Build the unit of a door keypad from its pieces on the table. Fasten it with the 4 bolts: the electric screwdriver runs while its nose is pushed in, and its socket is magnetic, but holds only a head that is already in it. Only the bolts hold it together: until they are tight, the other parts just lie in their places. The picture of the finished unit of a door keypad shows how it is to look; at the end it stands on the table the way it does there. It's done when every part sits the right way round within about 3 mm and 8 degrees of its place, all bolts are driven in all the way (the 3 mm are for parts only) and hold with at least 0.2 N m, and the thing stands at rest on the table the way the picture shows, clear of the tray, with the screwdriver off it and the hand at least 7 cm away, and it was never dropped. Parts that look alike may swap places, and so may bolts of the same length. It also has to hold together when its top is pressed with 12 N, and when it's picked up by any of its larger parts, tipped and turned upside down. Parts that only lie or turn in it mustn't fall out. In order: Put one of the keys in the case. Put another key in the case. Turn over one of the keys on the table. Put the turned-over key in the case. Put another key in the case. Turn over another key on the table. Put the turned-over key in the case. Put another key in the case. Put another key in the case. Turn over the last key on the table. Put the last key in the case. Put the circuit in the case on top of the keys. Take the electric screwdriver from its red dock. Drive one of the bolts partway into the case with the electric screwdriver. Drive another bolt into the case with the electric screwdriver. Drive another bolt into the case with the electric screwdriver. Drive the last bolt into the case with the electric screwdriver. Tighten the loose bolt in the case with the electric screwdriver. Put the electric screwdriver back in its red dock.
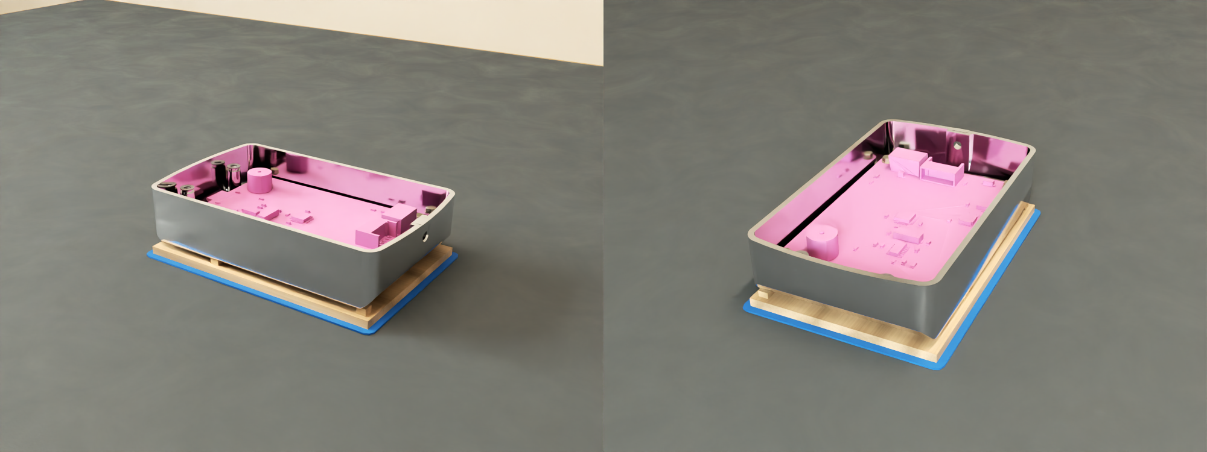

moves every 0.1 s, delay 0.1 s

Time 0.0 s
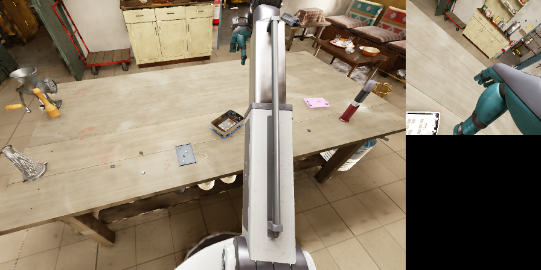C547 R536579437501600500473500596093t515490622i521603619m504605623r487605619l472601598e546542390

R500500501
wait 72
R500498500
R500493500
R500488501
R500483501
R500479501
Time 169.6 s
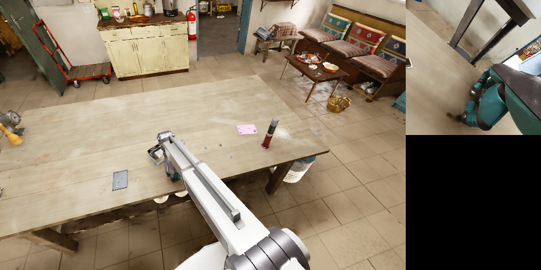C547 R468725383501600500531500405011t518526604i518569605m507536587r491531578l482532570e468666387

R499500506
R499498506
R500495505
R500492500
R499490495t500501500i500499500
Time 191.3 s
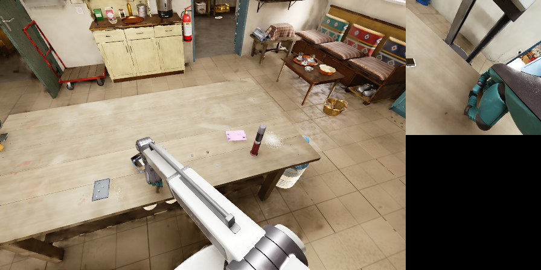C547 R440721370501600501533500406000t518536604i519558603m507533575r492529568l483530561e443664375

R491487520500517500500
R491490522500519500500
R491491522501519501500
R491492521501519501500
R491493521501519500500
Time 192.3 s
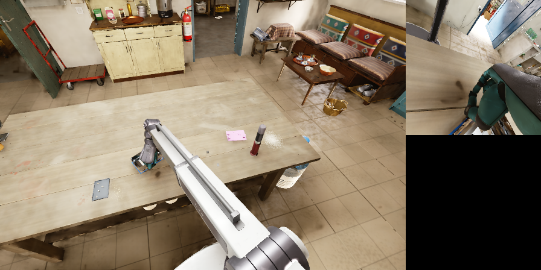C547 R430712391502600503468503405000t518537604i519558604m507533575r492529568l483530561e449655396

R492496522501518500500
R492497522501518500500
R492498522501519500500
R492500521501518500500
R492502519501517500500
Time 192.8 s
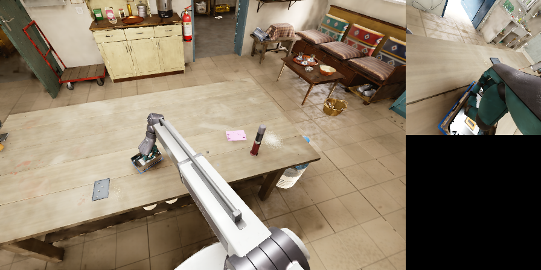C547 R426710403504600503438505421000t518537604i519558604m507533575r492529568l483530561e451654403

R493504516501514501500
R496504511501510501500
R499503507501506500500
R500501503
hold
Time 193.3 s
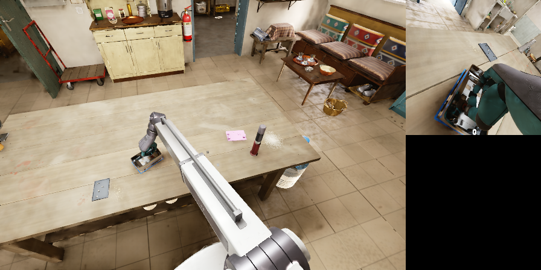C547 R423712409504600503424506435000t518537604i519558604m507533575r492529568l483530561e452655407

hold
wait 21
R499505499
R497511498
R496517498
R496520498
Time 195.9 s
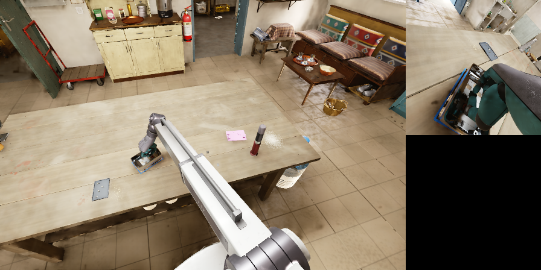C547 R422715408504600504424506435000t518537604i519558604m507533575r492529568l483530561e451659406

R497517498
R499510499
R501504500
hold
hold
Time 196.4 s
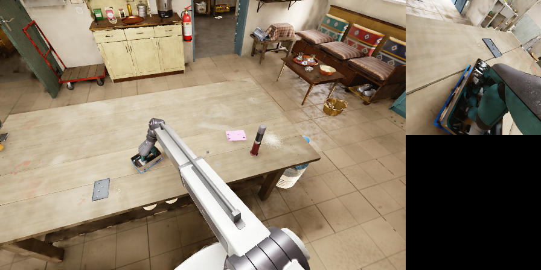C547 R421721408504600504425506435000t518537604i519558604m507533575r492529568l483530561e450663405

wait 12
R501501500
R501502500
R501503500
R501504501
R501503501
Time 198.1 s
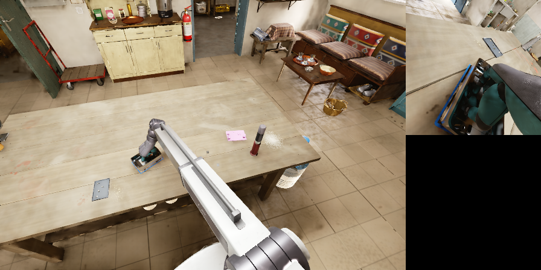C547 R421722407504600504424506435000t518537604i519558604m507533575r492529568l483530561e451664405

R501502500
R501501500
hold
hold
hold
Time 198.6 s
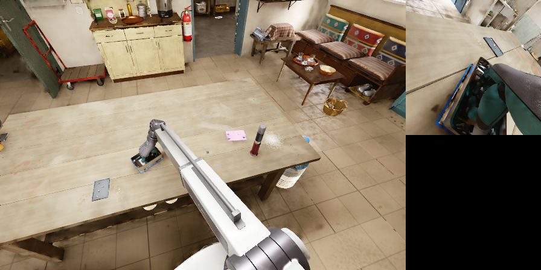C547 R421723407504600504424506435000t518537604i519558603m507533575r492529568l483530561e451665405

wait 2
Ri501497499
Rt500500499i500499500m500501503r499501502l500500502
Rt500497500i500503501m500500507r500500505l500502508
Rt500496500i499505501m499503511r499502509
Rt500496501i499506502l500501506
Rt500498500i499506502l500500504
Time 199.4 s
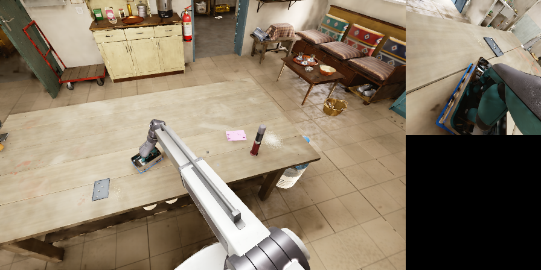C547 R421723408504600504424506435000t518533604i519559603m506534584r491530576l482532567e451665405

Ri499505502l500501502
Ri499505502l500501502
Ri499505502
R500500500
R500499500i499504502
R500497501i499504502
R500493501t499499500i498504502
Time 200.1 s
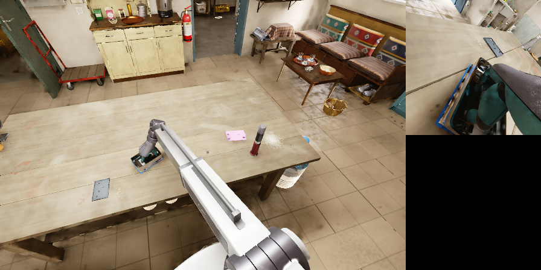C547 R421723407504600504424506435003t518532604i518564604m506536587r491531578l482532570e451664405

R498484501t500499500i499501501
R493477500t500497500i500501500
R485473501i500500499
R481474501t500497500i500501499
R482481502
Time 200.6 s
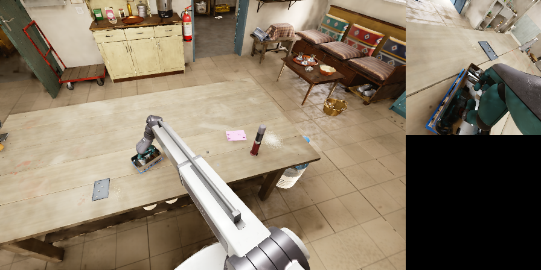C547 R416712408504600504424506435007t518529604i518567605m506536587r491531578l482532570e446654406

R487489501
R494495501
hold
hold
hold
hold
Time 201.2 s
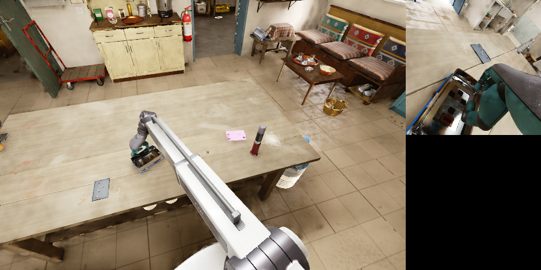C547 R412709408504600504424506435009t518528604i518568605m506536587r491531578l482532570e442652406

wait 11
R503499500500501500500
R508498499500504500500
R517497497500508501500
R527498494500513501500
R535499492499516501500
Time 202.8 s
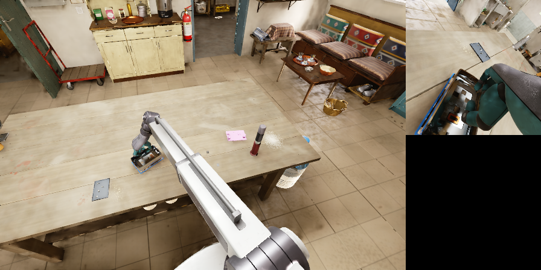C547 R417708407504600503419505441009t518528604i518568605m506536587r491531578l482532570e447651404

R538500492499518501500
R539501492499520501500
R539504491500520501500
R539506490500520501500
R540507490500519501500
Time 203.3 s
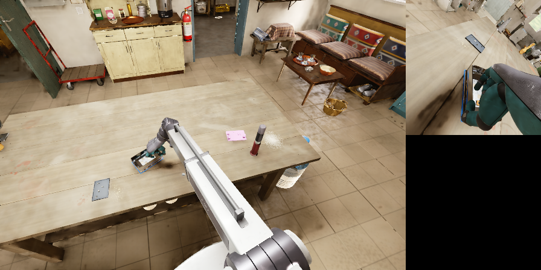C547 R436709402503600501404503472009t518528604i518568605m506536587r491531578l482532570e469652392

R541508491500519501500
R541511490500520501500
R540513490500520500500
R538515491500519500500
R533514493500516500500
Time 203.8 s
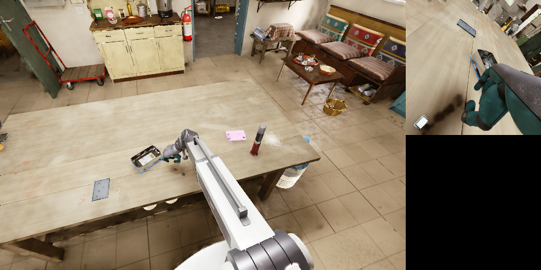C547 R458716396501600501401501511009t518528604i518568605m506536587r491531578l482532570e495657373

R524512495500512500500
R515508498500507500500
R507505499500503500500
hold
hold
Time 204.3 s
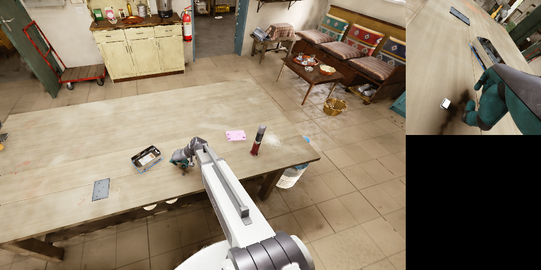C547 R466720394500600500403500523009t518528604i518568605m506536587r491531578l482532570e501660368

hold
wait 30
R501499501
R501495501
R500491501
R500489501
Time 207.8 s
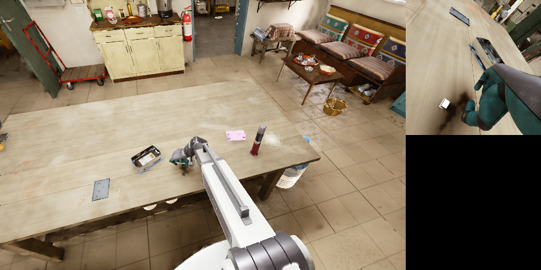C547 R466717394500600501403500523009t518528604i518568605m506536587r491531578l482532570e501658368

R500489501
R501493501
R500497501
hold
hold
R501500500
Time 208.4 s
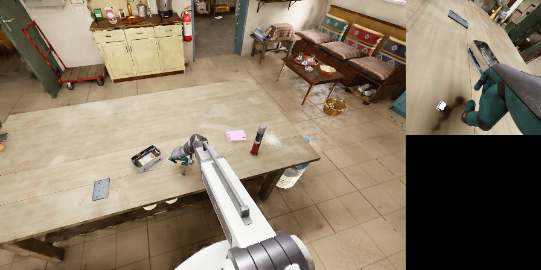C547 R465714394500600501403500523009t518528604i518568605m506536587r491531578l482532570e501656368

hold
B497504500
B490513500
B482524499
B476531499
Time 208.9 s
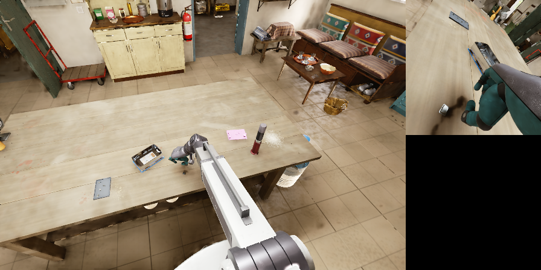C548 R464715392500600500403500523009t518528604i518568605m506536587r491531578l482532570e500656367

B474533499
B476530499
B482524499
B490514500
hold
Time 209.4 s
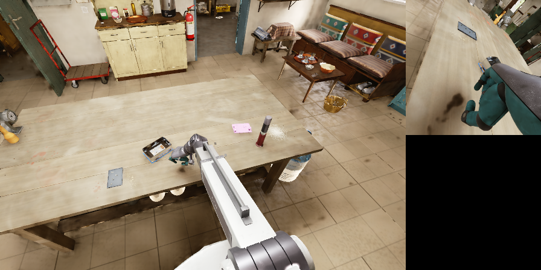C548 R470716394501600501403500523009t518528604i518568605m506536587r491531578l482532570e506658369

hold
hold
hold
hold
hold
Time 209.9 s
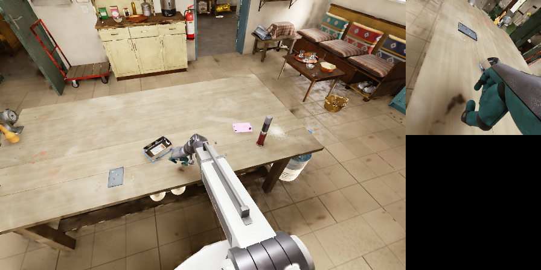C548 R470716394500600501403500523009t518528604i518568605m506536587r491531578l482532570e506658368

hold
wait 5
R502500501500502500500
R503500502500505500500
R505501504500509500500
R508502505500513500500
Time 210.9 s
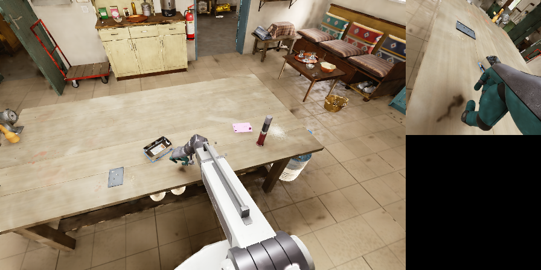C548 R471716395500600500404500530009t518528604i518568605m506536587r491531578l482532570e506658367

R510502506500516500500
R511502506500518500500
R511502506500519500500
R511502506500518500500
R511503506500518500500
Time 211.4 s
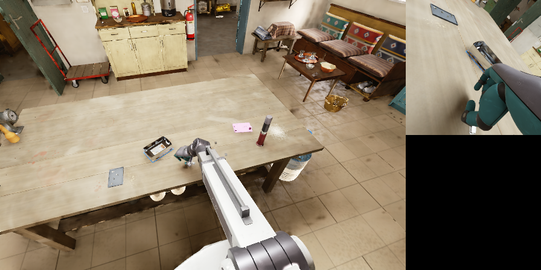C548 R477717398500600500419500558009t518528604i518568605m506536587r491531578l482532570e509658362

R511503506500518500500
R511502506501518500500
R510502506501518499500
R510502505500519499500
R510502505500519500500
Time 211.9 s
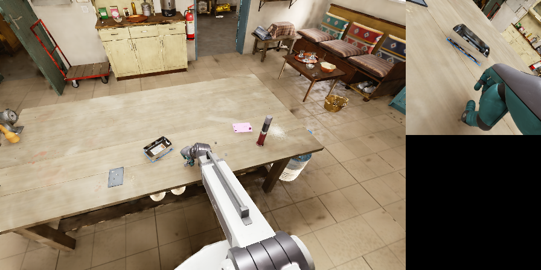C548 R482719401500600500442500582009t518528604i518568605m506536587r491531578l482532570e509659357

R510502506500518500500
R510503506500518499500
R511503506500518499500
R511503507500518500500
R511503507500519500500
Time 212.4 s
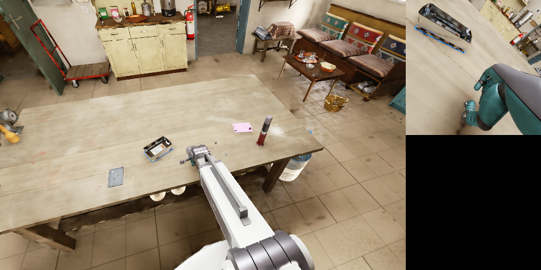C548 R487720403500600500469500595009t518528604i518568605m506536587r491531578l482532570e507660356

R511503506500519499500
R511502505500519499500
R511502505500518499500
R510502505500517499500
R510502505500517500500
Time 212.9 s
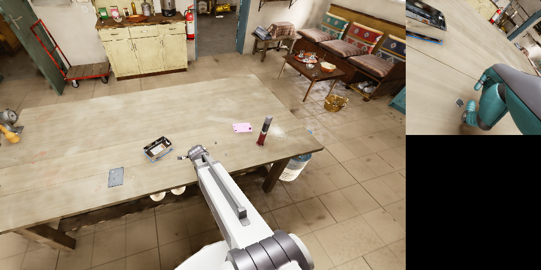C548 R493721406500600500502500600009t518528604i518568605m506536587r491531578l482532570e505661356

R508501505500513500500
R505501504500509499500
hold
R501500501
R501500501500500500500
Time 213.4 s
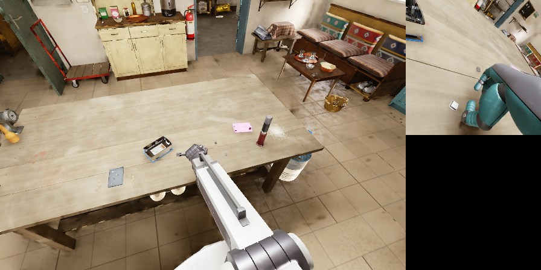C548 R496721407501600500520499598009t518528604i518568605m506536587r491531578l482532570e502661357

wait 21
Rt500501500i500499500
R500499499500500502500t500502499i500498499m500500499r500500499l501500500
R499497498500500504500t500505499i501495498m501499496r500499496l501499497
R499495496499500508500t501509497i502491496m501498496l501499496
R498494495499500512500t501510497i502490496m500498496r500499496l502499496
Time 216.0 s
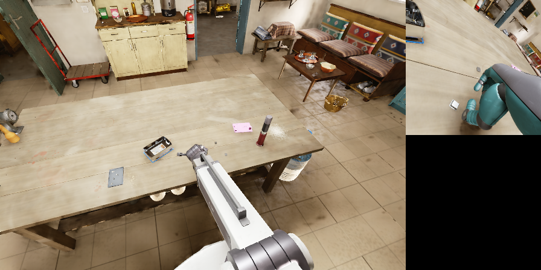C548 R495721407497600500520500598004t518531603i518564604m506535584r491531577l482532568e503661356

R497498494500499515500t500497502i499503502m500501503r500501502l500501502
R496504494500499516500t499493503m500501503r500501503l500501502
R497509494499499516500
R497513494499499514500m500501502l500501502
R498513496500500511500l500500503
